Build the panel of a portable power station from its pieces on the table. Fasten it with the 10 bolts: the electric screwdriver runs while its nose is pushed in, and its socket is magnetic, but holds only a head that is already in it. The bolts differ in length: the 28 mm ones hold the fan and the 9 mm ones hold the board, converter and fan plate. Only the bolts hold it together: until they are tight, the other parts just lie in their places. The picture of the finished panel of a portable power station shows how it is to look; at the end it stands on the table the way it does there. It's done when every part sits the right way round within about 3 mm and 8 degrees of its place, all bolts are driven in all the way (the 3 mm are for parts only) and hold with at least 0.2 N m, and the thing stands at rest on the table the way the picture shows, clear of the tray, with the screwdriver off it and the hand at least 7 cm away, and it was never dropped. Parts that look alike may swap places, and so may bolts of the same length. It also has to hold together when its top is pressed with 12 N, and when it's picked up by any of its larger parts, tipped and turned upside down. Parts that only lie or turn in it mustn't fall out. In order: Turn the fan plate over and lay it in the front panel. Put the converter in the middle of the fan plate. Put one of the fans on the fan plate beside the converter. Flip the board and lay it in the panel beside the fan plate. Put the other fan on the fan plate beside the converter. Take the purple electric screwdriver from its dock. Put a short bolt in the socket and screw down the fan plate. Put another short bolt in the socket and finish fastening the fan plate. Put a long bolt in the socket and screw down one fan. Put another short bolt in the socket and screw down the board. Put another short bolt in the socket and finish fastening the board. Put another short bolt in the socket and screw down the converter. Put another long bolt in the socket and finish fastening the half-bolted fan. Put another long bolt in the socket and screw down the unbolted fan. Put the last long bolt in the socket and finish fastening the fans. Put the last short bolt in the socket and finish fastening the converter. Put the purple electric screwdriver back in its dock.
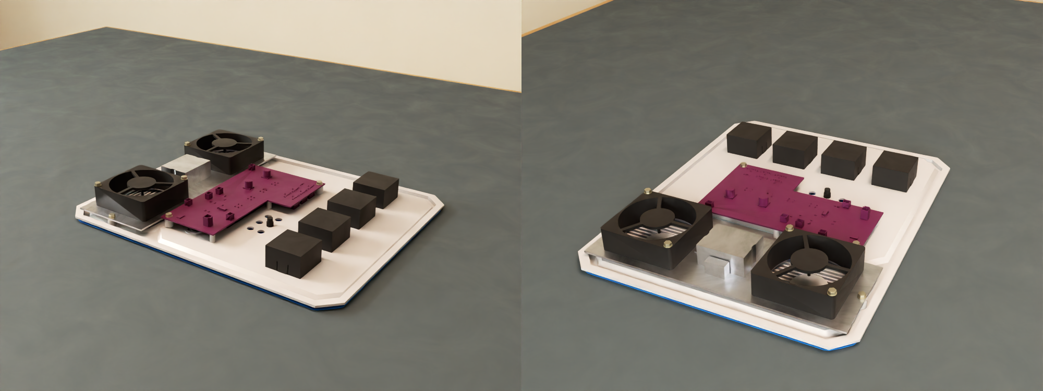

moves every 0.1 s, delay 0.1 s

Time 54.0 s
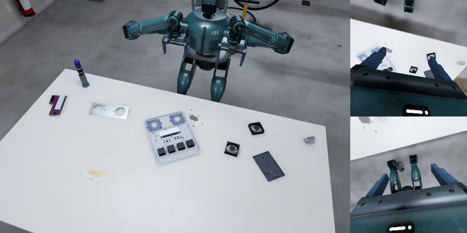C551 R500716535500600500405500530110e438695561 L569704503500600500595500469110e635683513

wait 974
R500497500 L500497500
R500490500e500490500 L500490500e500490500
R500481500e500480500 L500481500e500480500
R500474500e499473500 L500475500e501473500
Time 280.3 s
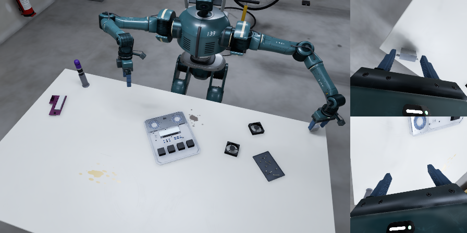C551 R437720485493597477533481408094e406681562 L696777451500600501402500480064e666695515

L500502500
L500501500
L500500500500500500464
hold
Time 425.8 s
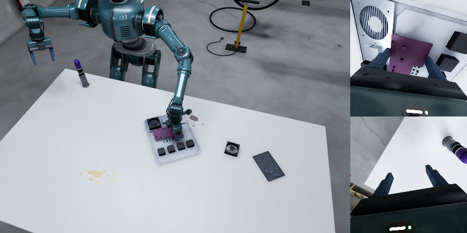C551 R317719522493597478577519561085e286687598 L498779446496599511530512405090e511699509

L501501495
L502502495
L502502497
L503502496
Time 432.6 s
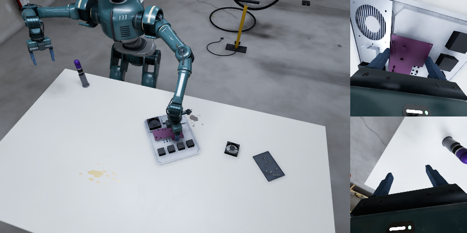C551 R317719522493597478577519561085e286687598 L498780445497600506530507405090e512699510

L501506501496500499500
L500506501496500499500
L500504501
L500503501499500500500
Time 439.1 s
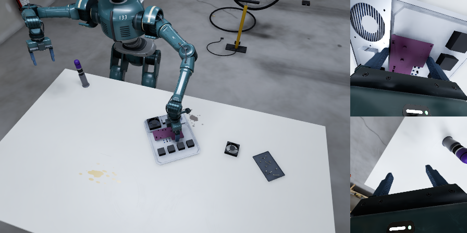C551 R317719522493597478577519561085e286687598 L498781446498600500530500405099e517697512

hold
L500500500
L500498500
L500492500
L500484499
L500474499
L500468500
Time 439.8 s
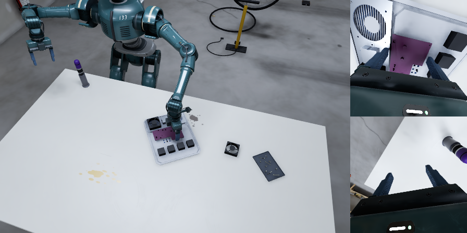C551 R317719522493597478577519561085e286687598 L498778446498600500530500405099e518696513

L500469501
L500477501
L500488500
L500496500
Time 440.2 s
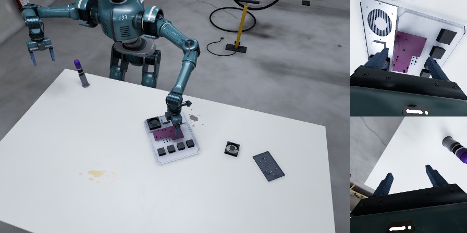C551 R317719522493597478577519561085e286687598 L498766446498600500530500405099e520691515

hold
hold
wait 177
B500501500
B500503500
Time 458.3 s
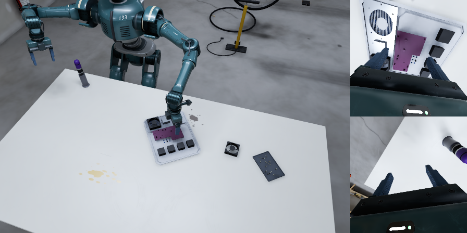C551 R317719522493597478577519561085e286687598 L498765446498600500530500405099e520691515

B500505500
B500508500
B500510500
B500513500
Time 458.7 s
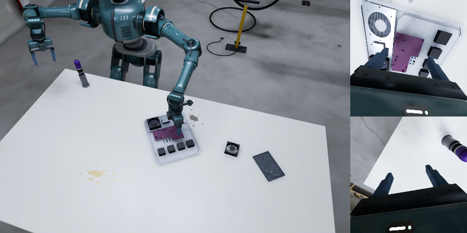C551 R320719521493597478577519561085e288687597 L500765445498600500530500405099e522691514

B500515500
B500517500
B500519500
B500521500
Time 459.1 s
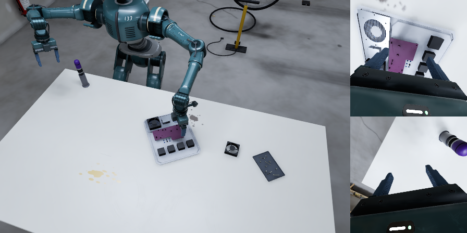C551 R326719519493597478577519561085e294687595 L506765443498600500530500405099e528691513

B500524500
B500526500
B500528500
B501529500
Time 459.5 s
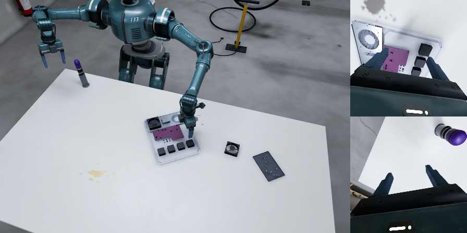C551 R335719516493597478577519561085e303687593 L516765440498600500530500405099e537691510

B501531500
B500533500
B500534500
B500535500
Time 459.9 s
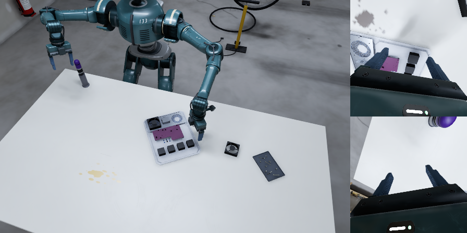C551 R348719512493597478577519561085e315687589 L529765436498600500530500405099e549691506

B500537500
B500538500
B500539500
B501539500
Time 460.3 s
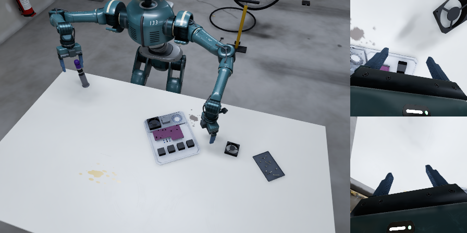C551 R363719508493597478577519561085e330687584 L543765432498600500530500405099e564691501

B501540500
B500542499
B500542499
B500542500
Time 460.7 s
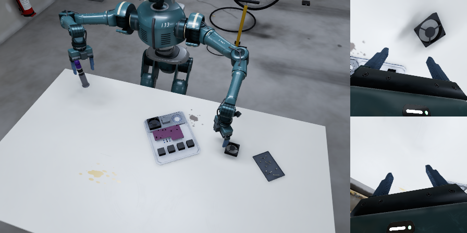C551 R379719503493597478577519561085e346687579 L559765426498600500530500405099e580691496

B500542500
B500543500
B500542500
B500542500
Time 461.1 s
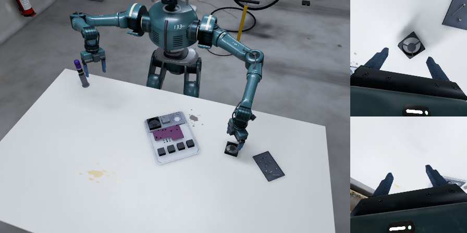C551 R396719497493597478577519561085e363687574 L576765421498600500530500405099e596691491

B500541500
B501541500
B501541500
B500540500
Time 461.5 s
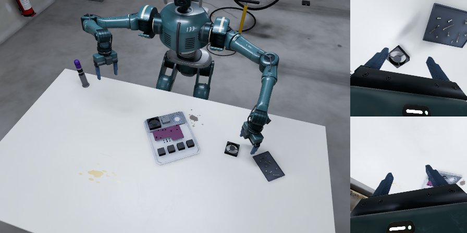C551 R412719492493597478577519561085e379687569 L593765416498600500530500405099e613691486

B500539500
B500538500
B500536500
B500535500
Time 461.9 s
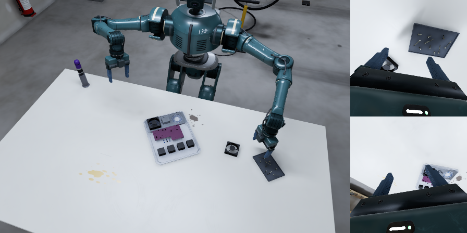C551 R428719487493597478577519561085e395687564 L608765411498600500530500405099e629691481

B500534500
B501533500
B500530500
B500528500
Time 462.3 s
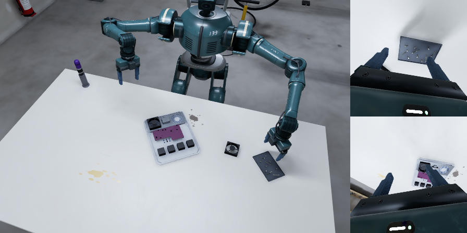C551 R441719483493597478577519561085e408687560 L621765407498600500530500405099e642691477

B500527500
B501525500
B500523500
B500521500
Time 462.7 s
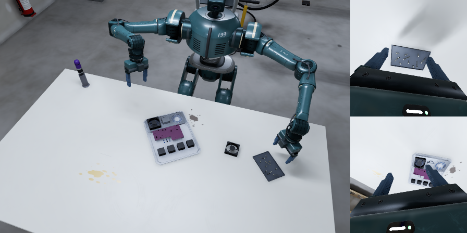C551 R451719480493597478577519561085e419687556 L632765404498600500530500405099e653691473

B500519500
B500517500
B500514500
B500511500
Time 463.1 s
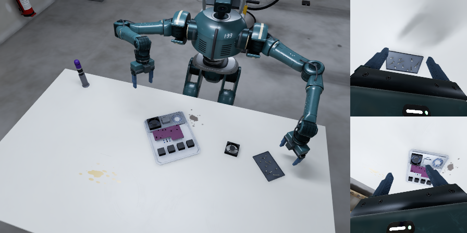C551 R459719477493597478577519561085e427687554 L639765401498600500530500405099e661691471

B500509500
B500507500
B500505500
hold
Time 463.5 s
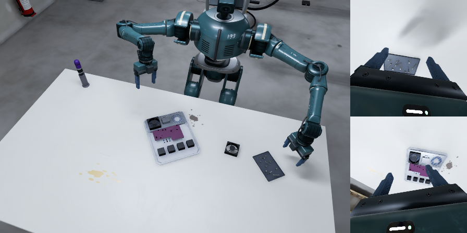C551 R462719476493597478577519561085e431687553 L642765400498600500530500405099e665691469

B500501492
B500500477
B500500459
B500500445
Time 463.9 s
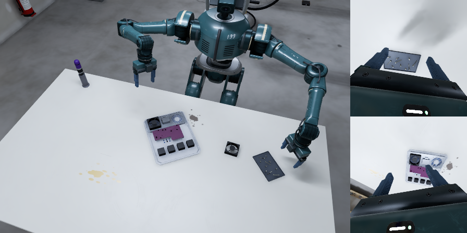C551 R459719481492597478580519557085e431687556 L636765397498600500526500403099e663691467

B500500435
B500500432
B500500437
B500500446
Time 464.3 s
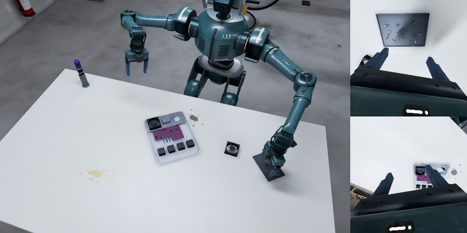C551 R446719502488597480589519542085e433687579 L605765387498600500508500400099e645691451

B500500462
B500500480
hold
hold
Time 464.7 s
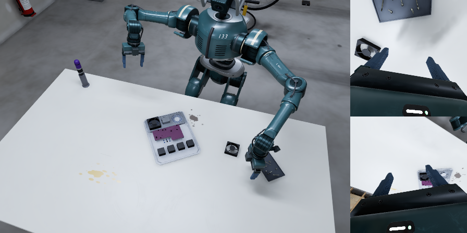C551 R441719514486597481592519533085e436687595 L588765384498600500498500400099e632691443

hold
hold
hold
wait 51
L499500503500501500500
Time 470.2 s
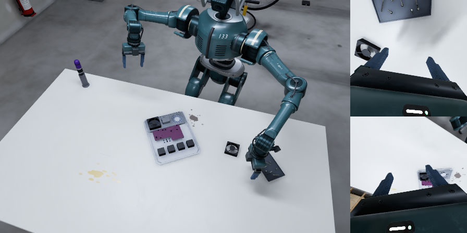C551 R441719513486597481592519533085e436687595 L589765384498600500499500400099e632691443

L497500508500502500493
L493500517500505500500
L489500526500508500500
L486500535500510499500
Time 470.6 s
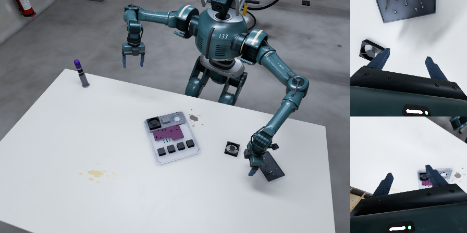C551 R441719513486597481592519533085e436687595 L587765389498600500494500400092e634690444

L483501542500512499500
L482501545500513499500
L482501544500513500500
L484505540501512500500
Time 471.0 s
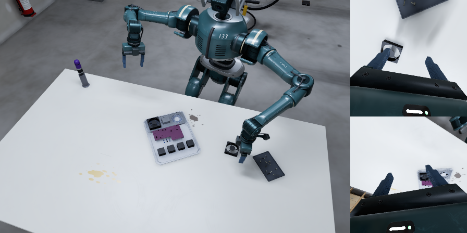C551 R441719513486597481592519533085e436687595 L580765406500600500477500403092e640690446

L487509534501510500500
L491514525501507499500
L494517516500504500500
L496515507500502500500
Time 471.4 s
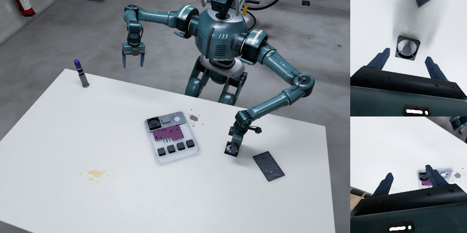C551 R441719513486597481592519533085e436687595 L576769419500600500464500407092e641691447

L499512502e496500498
L500506500
L500503500
L500501500
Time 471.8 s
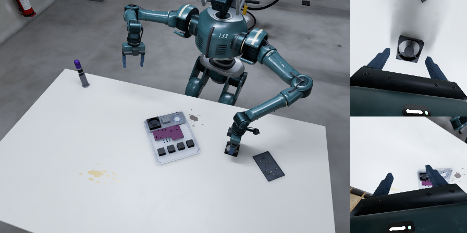C551 R441719513486597481592519533085e436687595 L575774420500600500463500407092e640691446

hold
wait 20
L500501500
L500504500
L500508500
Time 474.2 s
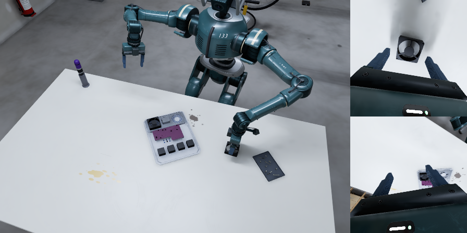C551 R441719513486597481592519533085e436687595 L575774420500600500463500407092e640691446

L499512500
L499514499
L500513499
L501510500
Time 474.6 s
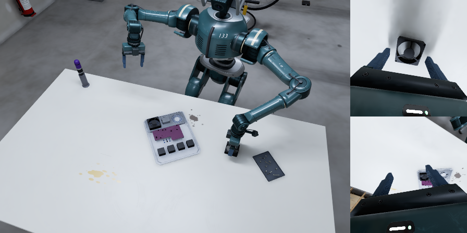C551 R441719513486597481592519533085e436687595 L575778420500600500463500407092e638693445

L501507500
L500504500
hold
hold
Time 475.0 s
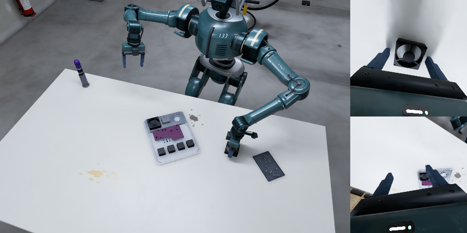C551 R441719513486597481592519533085e436687595 L575781420500600500463500407092e637694445

L500500500500500500463
hold
hold
hold
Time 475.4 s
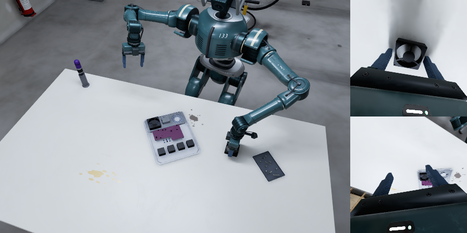C551 R441719513486597481592519533085e436687595 L575781420500600500463500407077e637694445

hold
hold
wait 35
L500498500
L500493500
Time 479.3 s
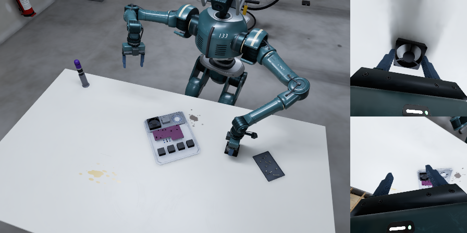C551 R441719513486597481592519533085e436687595 L575781420500600500463500407067e637694445

L500485500
L500475501
L497469503500503500500
L491470506500509500500
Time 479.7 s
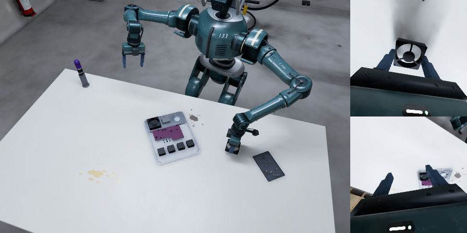C551 R441719513486597481592519533085e436687595 L575774420500600500463500407067e639692446

L484476511501516500500
L477486516501523500500e486492494
L471494521500529500500
L467499523500532500500
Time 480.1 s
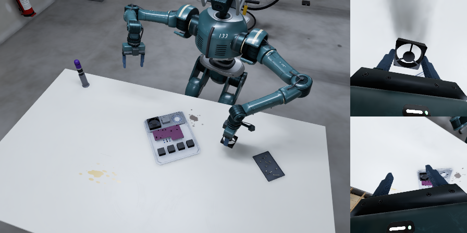C551 R441719513486597481592519533085e436687595 L568765425500600501440500420067e637689445

L465500524500534500500
L465500524500534500500
L465500525500533500500
L466500525500533501500e468497493
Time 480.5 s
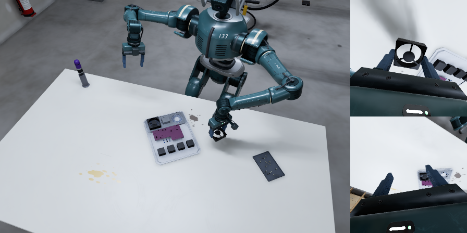C551 R441719513486597481592519533085e436687595 L554765435500600500410501457067e626688441

L466500524500533501500
L466500524500534500500
L465500524500534500500
L464499524500534500500
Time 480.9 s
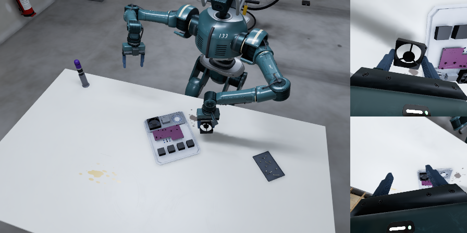C551 R441719513486597481592519533085e436687595 L539765445500600500400500504067e612688439

L465499524500533500500
L466500524500533500500
L466500524501534500500e463499505
L466500523501533500500
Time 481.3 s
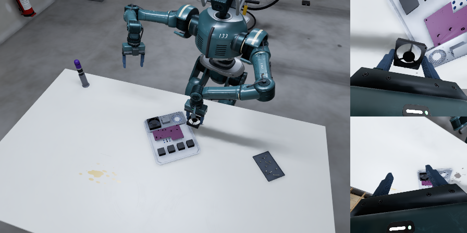C551 R441719513486597481592519533085e436687595 L525765455501600500414501551067e596689439

L466499523500533501500
L466499524500533501500
L469503522500531500500
L473508519500526500500
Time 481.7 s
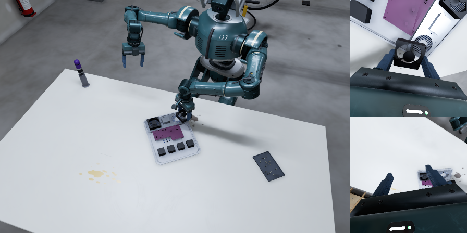C551 R441719513486597481592519533085e436688595 L511765465500600500447500585067e581689442

L480514514500519501500
L488519509500512501500
L494521504500506500500
L498516501500502500500
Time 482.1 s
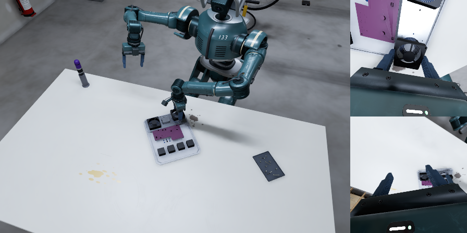C551 R441719513486597481592519533085e436688595 L503772470500600500469500595067e571693446

L500510500
hold
hold
L500500500
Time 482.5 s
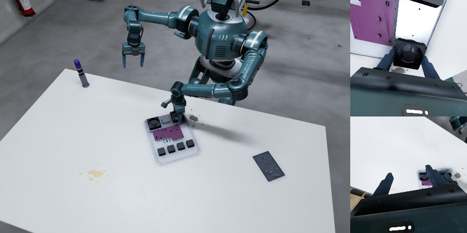C551 R441719513486597481592519533085e436688595 L503775470500600500470500595067e570696447

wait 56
L500502500
L500504500
L500505500499500500500
L500505500
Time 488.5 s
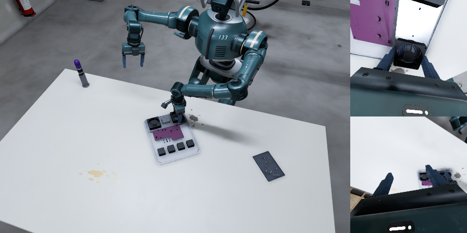C551 R441719513486597481592519533085e436688595 L503776470500600500470500595067e570696447

L500505501
L500504500
L500503500
L500502500
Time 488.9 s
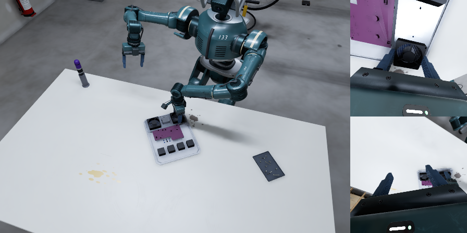C551 R441719513486597481592519533085e436688595 L503778470500600499470501595067e569697447

L500502500
hold
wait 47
L500501500500500500514
L500501500500500500508
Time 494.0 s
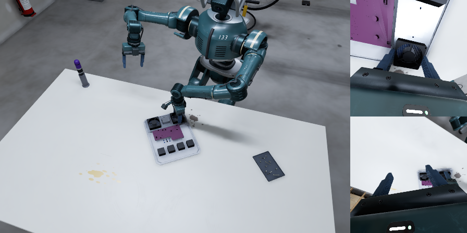C551 R441719513486597481592519533085e436688595 L503778470500600499470501595067e570698447

hold
hold
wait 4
L500498500
L500494500
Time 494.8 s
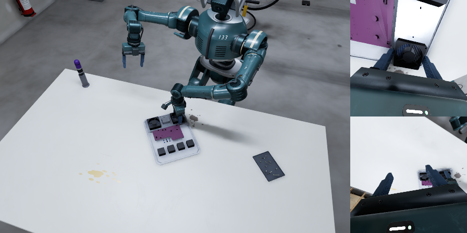C551 R441719513486597481592519533085e436688595 L503779470500600499470501595075e569698447

L500488500
L500479500
L500472500
L500473500
